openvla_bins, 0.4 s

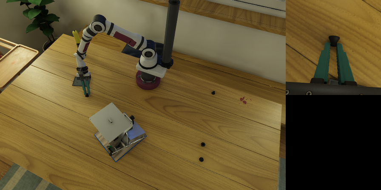R -367 -15 1258, 7 91 40, -99 9 -4, 13. Camera 1054, -1 -56 -83

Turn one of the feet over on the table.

128 129 129 128 128 128 0
